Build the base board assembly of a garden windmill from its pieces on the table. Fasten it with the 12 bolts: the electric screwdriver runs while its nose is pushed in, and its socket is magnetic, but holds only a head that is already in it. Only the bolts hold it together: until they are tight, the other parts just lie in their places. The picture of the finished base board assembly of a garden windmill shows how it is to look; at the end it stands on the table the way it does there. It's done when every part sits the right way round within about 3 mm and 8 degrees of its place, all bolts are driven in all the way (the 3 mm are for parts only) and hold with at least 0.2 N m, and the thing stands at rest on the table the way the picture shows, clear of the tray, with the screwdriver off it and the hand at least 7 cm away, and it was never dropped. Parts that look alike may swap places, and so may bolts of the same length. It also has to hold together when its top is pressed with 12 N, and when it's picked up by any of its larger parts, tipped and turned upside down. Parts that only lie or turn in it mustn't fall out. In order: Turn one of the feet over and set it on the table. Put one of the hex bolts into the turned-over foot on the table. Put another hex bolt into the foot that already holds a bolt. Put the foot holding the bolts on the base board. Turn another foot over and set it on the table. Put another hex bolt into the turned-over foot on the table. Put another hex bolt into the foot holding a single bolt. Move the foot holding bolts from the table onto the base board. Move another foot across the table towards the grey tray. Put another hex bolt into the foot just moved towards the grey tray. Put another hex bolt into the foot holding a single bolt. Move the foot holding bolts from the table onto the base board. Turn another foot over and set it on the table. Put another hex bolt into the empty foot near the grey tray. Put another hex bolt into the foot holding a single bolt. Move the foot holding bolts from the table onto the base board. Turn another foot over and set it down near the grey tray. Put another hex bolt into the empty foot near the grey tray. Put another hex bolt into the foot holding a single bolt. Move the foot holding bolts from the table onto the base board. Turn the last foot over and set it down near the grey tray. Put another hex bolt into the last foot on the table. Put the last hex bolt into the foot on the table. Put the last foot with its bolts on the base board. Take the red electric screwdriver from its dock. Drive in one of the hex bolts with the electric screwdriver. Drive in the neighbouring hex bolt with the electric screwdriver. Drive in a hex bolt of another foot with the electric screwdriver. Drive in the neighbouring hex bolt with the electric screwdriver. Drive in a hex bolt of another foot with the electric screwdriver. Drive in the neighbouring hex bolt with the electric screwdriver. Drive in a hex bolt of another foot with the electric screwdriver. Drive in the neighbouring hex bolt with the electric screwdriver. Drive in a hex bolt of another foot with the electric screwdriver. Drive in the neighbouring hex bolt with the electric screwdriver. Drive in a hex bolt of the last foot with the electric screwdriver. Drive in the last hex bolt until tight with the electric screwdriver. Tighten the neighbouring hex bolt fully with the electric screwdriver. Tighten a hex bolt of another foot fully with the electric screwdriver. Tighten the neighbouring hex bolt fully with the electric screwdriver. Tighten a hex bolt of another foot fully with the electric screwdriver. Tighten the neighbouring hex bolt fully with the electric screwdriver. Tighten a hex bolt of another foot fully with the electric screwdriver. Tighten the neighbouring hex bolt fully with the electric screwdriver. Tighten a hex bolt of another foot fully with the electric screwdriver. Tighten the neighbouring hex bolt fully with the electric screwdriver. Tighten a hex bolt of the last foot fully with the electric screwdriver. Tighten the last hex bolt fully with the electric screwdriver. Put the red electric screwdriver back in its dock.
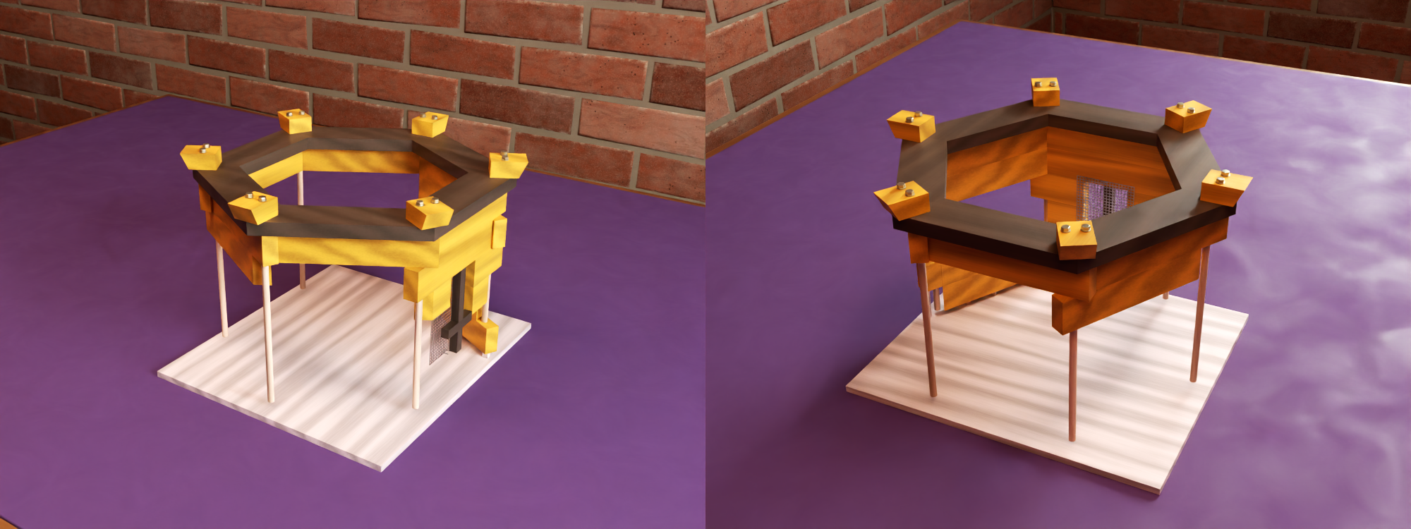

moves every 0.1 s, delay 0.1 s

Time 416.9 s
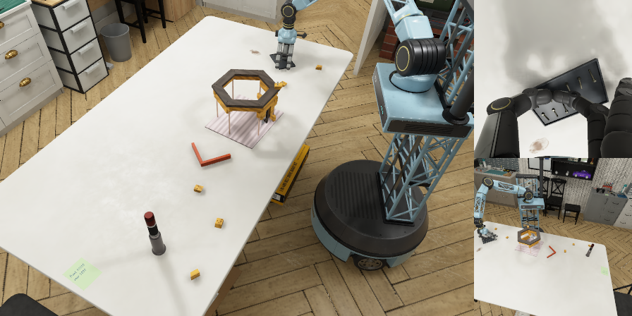C547 R570782707499600496479496402000t500486658i530620661m500509660r470620660e654643669

Ri500497502r500493505
Ri500494504r500494504
R501498499t500503498i500492506m500495497r500493505
R501494500i500492505r500493505
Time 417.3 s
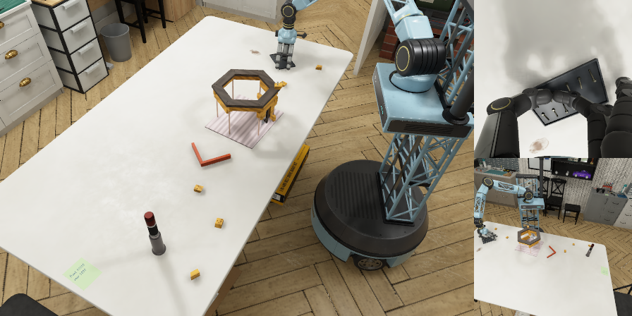C547 R570782707499600496479496402000t500486658i530615665m500509660r470613666e654643669

R500490500t500504498i500492505r500492505
R499488500i500493504
R500490499i500493504r500495503
Ri500494503r500496502
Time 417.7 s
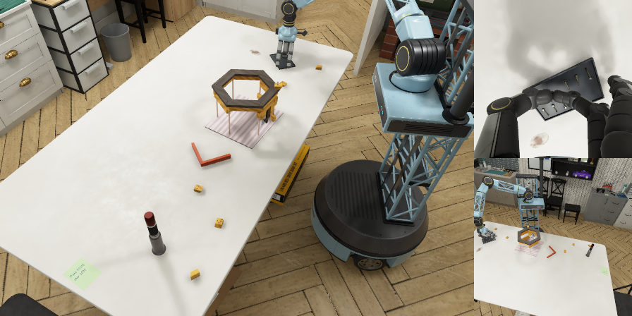C547 R570779707499600496479496402000t500487658i530606671m500509660r470605671e654641669

R500499500r500496502
Ri500498501
Ri500499501
hold
hold
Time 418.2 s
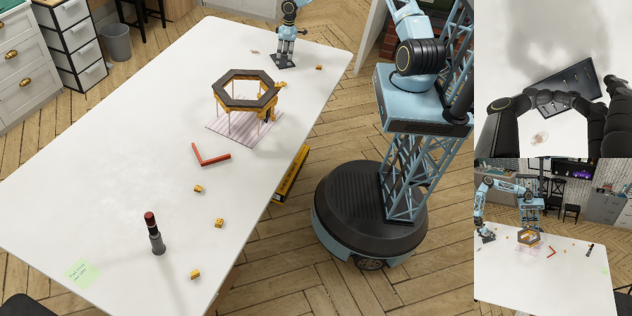C547 R570778707499600496479496402000t500487658i530601673m500509660r470600673e654640668

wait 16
R500496500
R500490501500501499500
R500481499499506496500
R500472494497512492500
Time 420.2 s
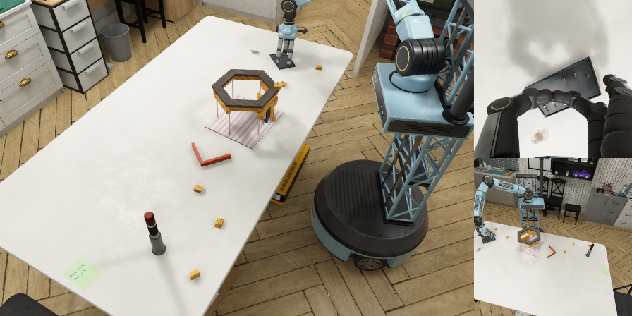C547 R570775707500600496477496403000t500487658i530600674m500509660r470600674e654639668

R501471487496517489500
R503476479494521487500
R506483474492523486500e482496493
R507490473491523486500
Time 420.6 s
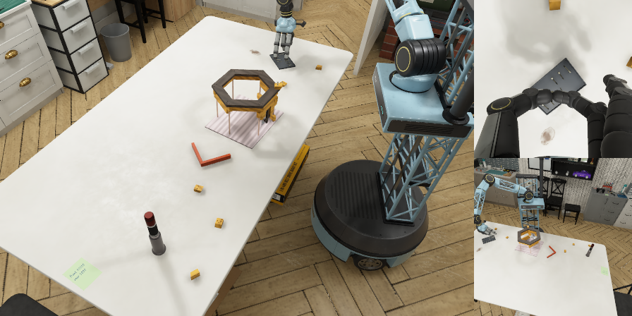C547 R572764700513598487452495412000t500487658i530600674m500509660r470600674e648632664

R507495473490523486500m500495498
R506498474488524487500
R506501475487523489500
R508502477487523490500e502518509
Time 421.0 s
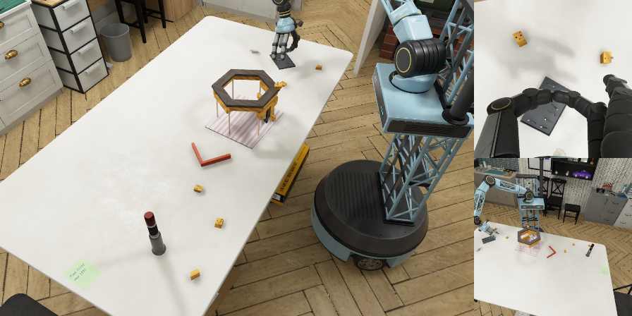C547 R574762689523592467425495434000t500487658i530600674m500509661r470600674e642634663

R508504477487522491500
R508504478486521493500
R507505478486520495500
R506504480486520496500
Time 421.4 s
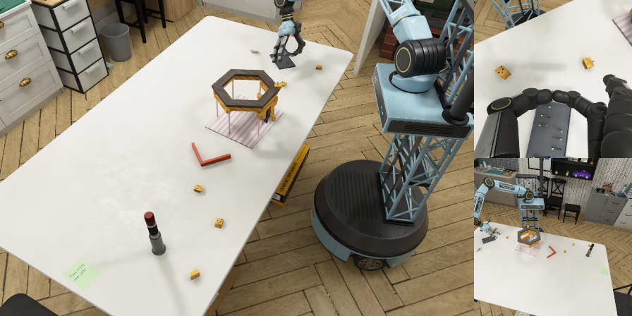C547 R577763679518581444408494461000t500487658i530600674m500509661r470600674e644640666

R505504480486520497500m500495497
R503504480486519498500
R503504481487519499500
R503504481487518499500
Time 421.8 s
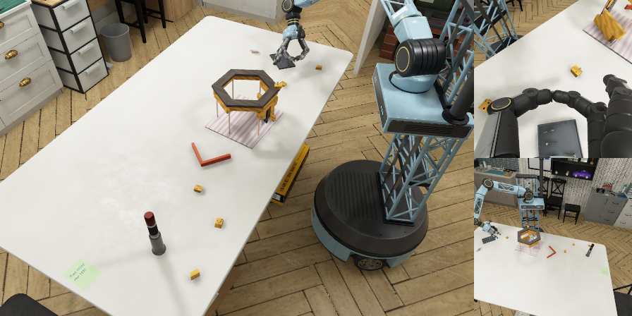C547 R578765670503568427401493489000t500487658i530600674m500509661r470600674e652646670

R502504480487518500500
R500505480487518502500
R498505480488518503500e535518509
R497505480488517503500
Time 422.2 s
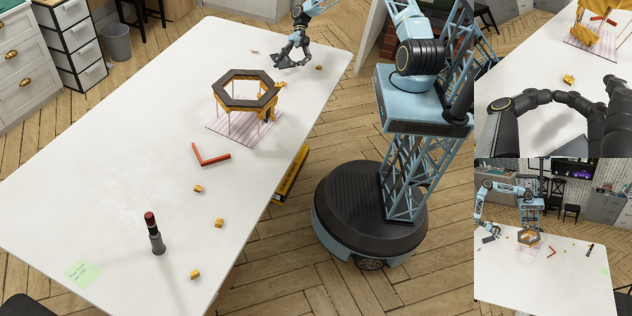C547 R578766661483554418402493516000t500487658i530600674m500509661r470600674e662651673

R494505480489517504500
R491506480489517504500
R489506481490517505500
R486506482490516506500
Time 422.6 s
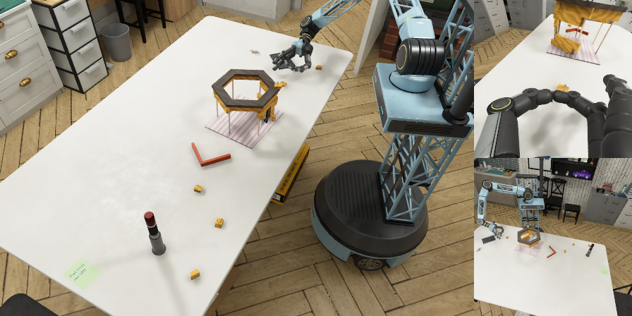C547 R574768653461539417409493540000t500487658i530600674m500509661r470600674e675658676

R483507482491516506500
R481510481492515506500
R483512483494512505500
R488514488496508503500
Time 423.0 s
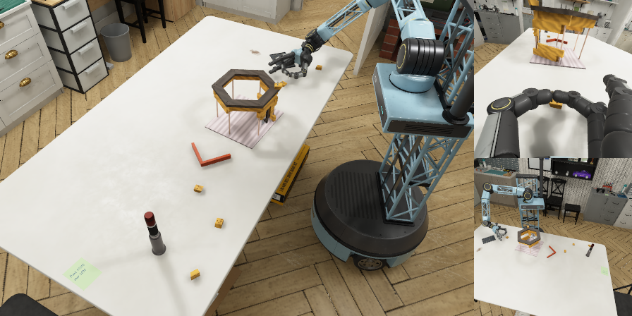C547 R566771646441526423420492559000t500487658i530600674m500509661r470600674e686670677

R493511493
R498506497500502501500
hold
hold
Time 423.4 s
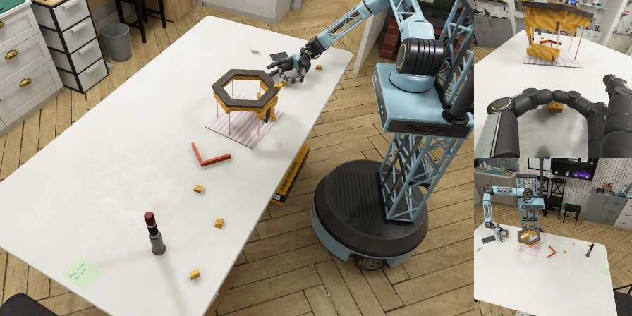C547 R564775644437522426423492564000t500487658i530600674m500509661r470600674e689678678

hold
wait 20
R499499501
R498499504
R497500506
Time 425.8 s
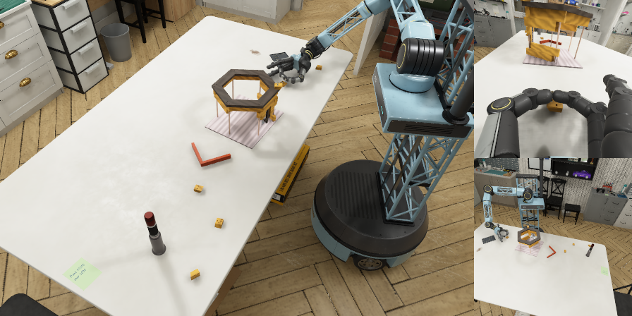C547 R564774644436523426423492564000t500487658i530600674m500509661r470600674e689678678

R498501506
R498501504
R499501502
R499502501
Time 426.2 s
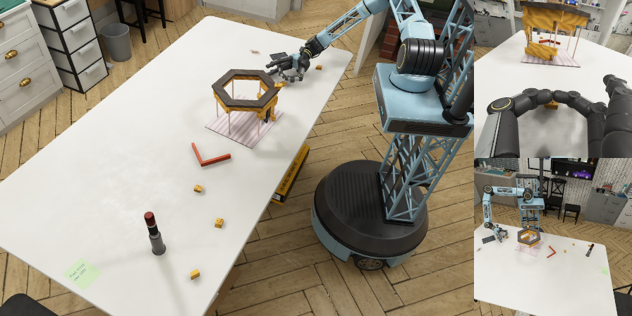C547 R563775646437523426423492564000t500487658i530600674m500509661r470600674e688678678

R499502500
hold
hold
hold
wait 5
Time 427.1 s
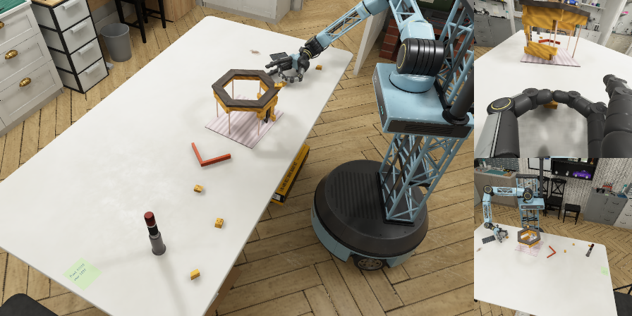C547 R563775646436523426423492564000t500487658i530600674m500509661r470600674e687679678

R500501500
hold
R499501499
hold
hold
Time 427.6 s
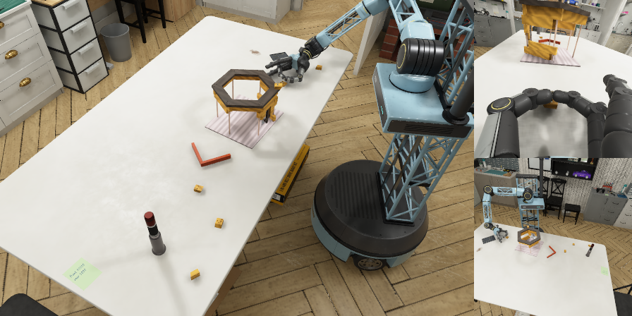C547 R562776646437523426423492564000t500487658i530600674m500509661r470600674e687679678

hold
hold
hold
R500501500
hold
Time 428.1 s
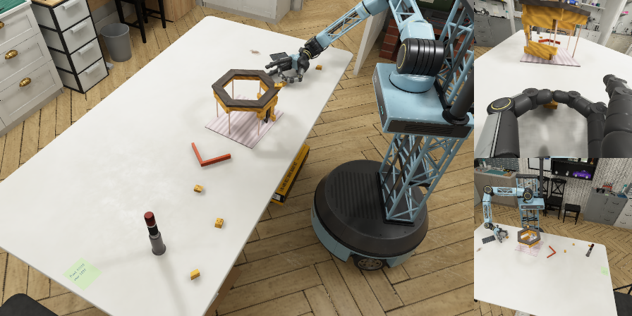C547 R562776646437523426423492564000t500487658i530600674m500509661r470600674e687679678

hold
hold
hold
R499500500
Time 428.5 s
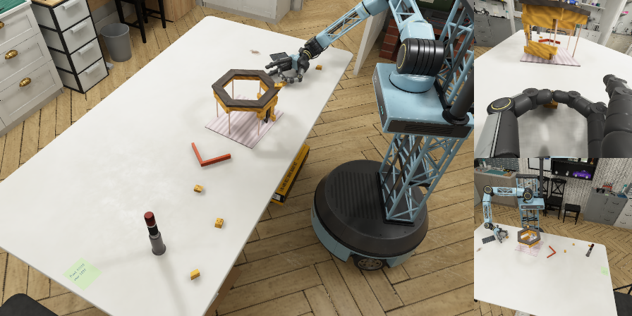C547 R562776646437523426423492564000t500487658i530600674m500509661r470600674e687679678

hold
hold
hold
R501500499
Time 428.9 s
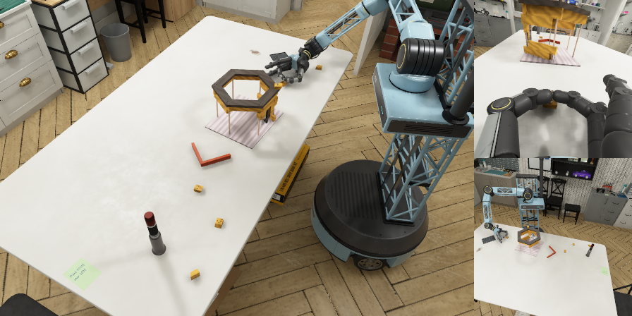C547 R562776646437523426423492564000t500487658i530600674m500509661r470600674e687679678

R501500500
R501500501
hold
R499500499
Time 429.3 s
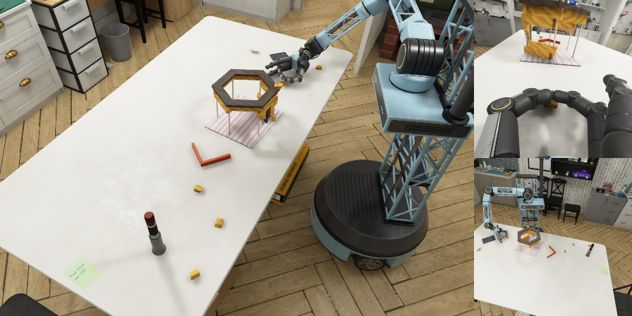C547 R562776646436523426423492564000t500487658i530600674m500509661r470600674e687679678

hold
hold
R500501499
R501501500
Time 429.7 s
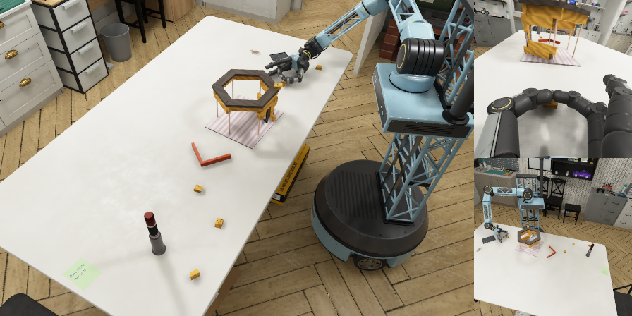C547 R562776646437523426423492564000t500487658i530600674m500509661r470600674e687679678

R501501500
R500501501m500496498
R500501500
hold
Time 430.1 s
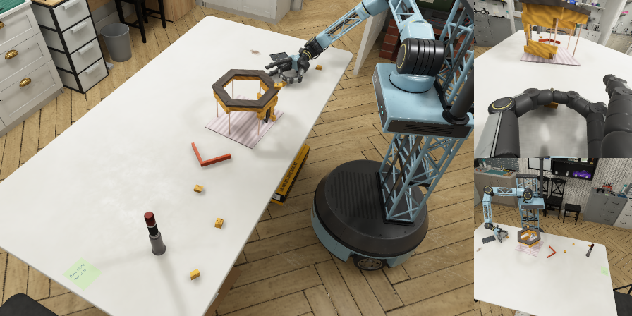C547 R562777646436523426423492564000t500489657i530600674m500507659r470600674e687680678

hold
hold
hold
hold
hold
hold
Rm500496498
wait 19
R500499501
R500495504t500501500i500502499m500497498r500502499
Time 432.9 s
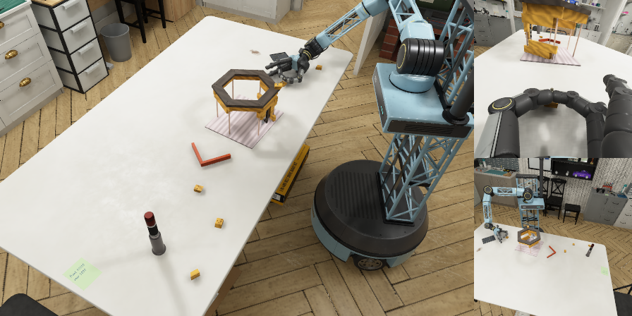C547 R562777646436523426423492563000t500489657i530600674m500506659r470600674e687680678

R500491509501501498500i500504498r500504498
R502489519505503496500i500505497m500498499r500505497
R503490526508505493500i500506497r500506497
R503491529510507491500i500505497r500505497
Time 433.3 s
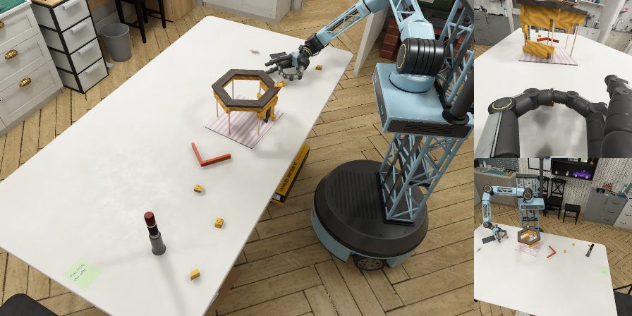C547 R563774650436526428424492565000t500489657i530603672m500506659r470603672e687675678

R502493526510507491500i500505497r500505497
R502494523510507491500
R502495521509507491500i500503498r500503498
R501495520509506491500
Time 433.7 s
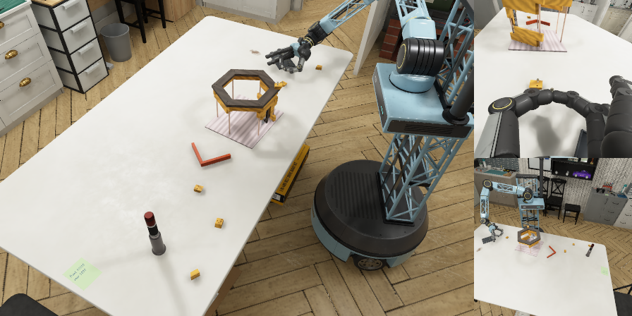C547 R564771662434544439430492571000t500489657i530609669m500506659r470609669e686659675

R501496518509506491500i500502498r500502499
R501496518508506491500r500502499
R501496517508506491500
R500496516508505491500i500501499
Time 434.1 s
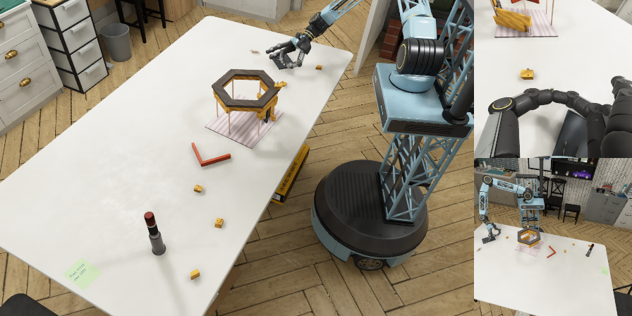C547 R565770671436560453436493577000t500489657i530611667m500506659r470612667e680642670

R500497514507505491500i500501500
R500497513506505492500
R500498512506505492500
R500497511506505492500
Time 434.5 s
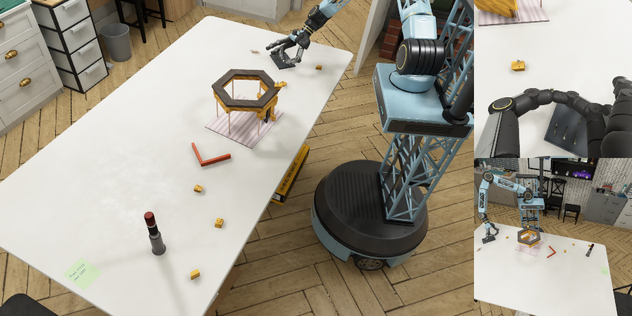C547 R565769677440571462441493580000t500489657i530613666m500506659r470612667e675634667

R500497512506505492500
R501497511506504492500r500500499
R501498511505504492500t500500501
R501498511505504493500
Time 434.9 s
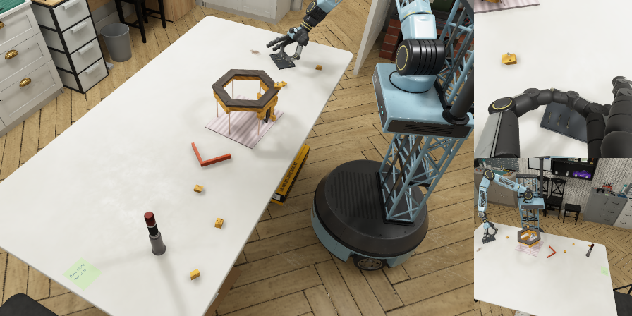C547 R566768683447581473446493584000t500489657i530613667m500506659r470612667e664623661

R500498511505504493500
R500498511505504493500t500501500r500501500
R499499510504504493500
R500499510504504493500
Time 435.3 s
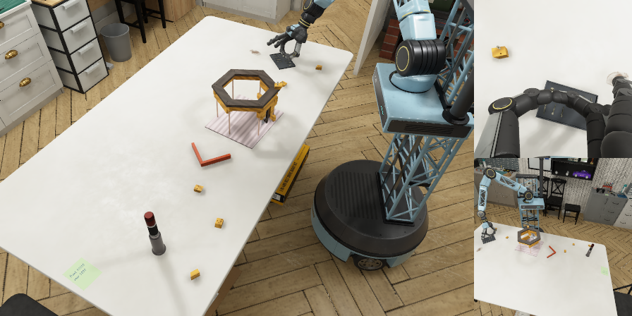C547 R566768687453586480450493586000t500489658i530613667m500506660r470613666e657618657

R500499510504504493500
R500499510504504493500
R500501511504503493500
R500502511504503493500
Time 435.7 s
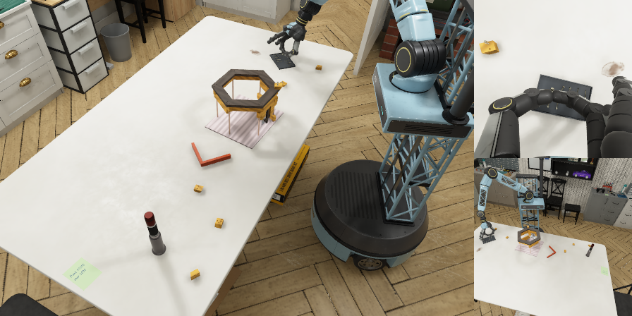C547 R566768692462592488455493589000t500489658i530613667m500506660r470613666e645614651

R500501511504504493500
R500500510504504493500
R500501510503503493500
R500503510503503493500
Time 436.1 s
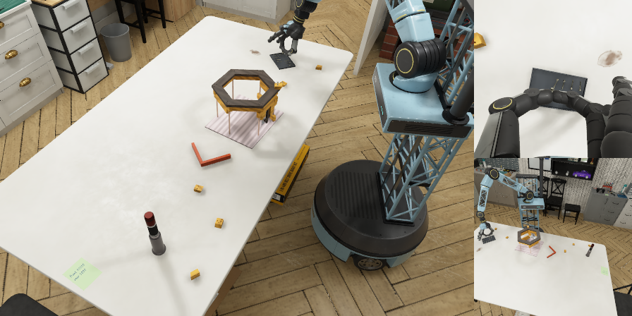C547 R567768696469595493459493591000t500489658i530613667m500506660r470613666e637612647

R500504511503504493500m500497498
R500505511503504492500
R500506512503504492500
R499507512504504493500
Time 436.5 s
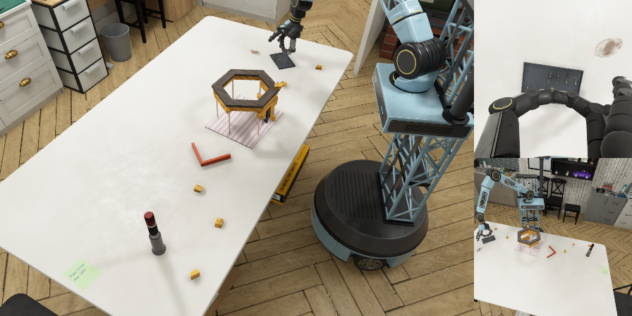C547 R567770701478598498463494593000t500489658i530613667m500506660r470613666e627613643

R500509510504503493500
R500512509503503492500
R500516507503504492500
R499516505503504493500
